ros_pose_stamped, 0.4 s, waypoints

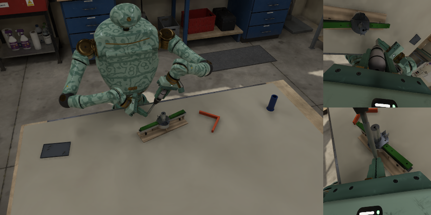R 441 19 101, 21 73 -66, 96 -28 0, 2. L 467 101 238, -13 -45 -88, 17 -89 43, 36. Base. Camera 1556 -194 1159, -72 20 -66, 27 96 0
right_pose: {position: {x: 0.4410, y: 0.0190, z: 0.1013}, orientation: {x: -0.726, y: -0.548, z: -0.332, w: 0.249}}
right_gripper: {position: 0.0015}
left_pose: {position: {x: 0.4665, y: 0.1008, z: 0.2376}, orientation: {x: 0.968, y: 0.068, z: -0.085, w: 0.227}}
left_gripper: {position: 0.0360}
base: {forward: 0.0000, left: 0.0000, turn_left: 0.000}

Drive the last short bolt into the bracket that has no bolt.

right_pose: {position: {x: 0.4408, y: 0.0195, z: 0.1011}, orientation: {x: -0.726, y: -0.549, z: -0.332, w: 0.248}}
right_gripper: {position: 0.0000}
left_pose: {position: {x: 0.4664, y: 0.1028, z: 0.2377}, orientation: {x: 0.911, y: 0.335, z: -0.140, w: 0.198}}
left_gripper: {position: 0.0263}
base: {forward: 0.0000, left: -0.0005, turn_left: 0.000}
